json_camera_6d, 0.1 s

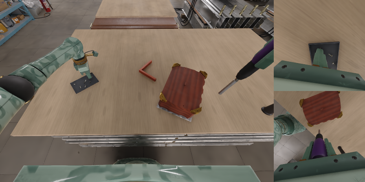R 329 -85 278, 0 56 83, 50 -72 48, 34. L -301 -94 678, 0 56 83, 38 77 -52, 0. Base. Head 0 56. Camera 526, 0 -56 -83
{"right": {"position": [0.329, -0.085, 0.278], "rotation": [-0.863, -0.418, 0.282, 0.505, -0.718, 0.479], "gripper": 0.034}, "left": {"position": [-0.301, -0.094, 0.678], "rotation": [0.926, -0.312, 0.212, 0.378, 0.767, -0.518], "gripper": 0.000}, "base": [0.000, 0.000, 0.000], "head": [0.001, 0.978]}

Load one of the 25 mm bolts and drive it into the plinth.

{"right": {"position": [0.328, -0.085, 0.277], "rotation": [-0.863, -0.418, 0.283, 0.505, -0.718, 0.479], "gripper": 0.024}, "left": {"position": [-0.301, -0.096, 0.676], "rotation": [0.926, -0.313, 0.210, 0.377, 0.768, -0.517], "gripper": 0.000}, "base": [0.000, 0.000, 0.000], "head": [0.003, 0.976]}
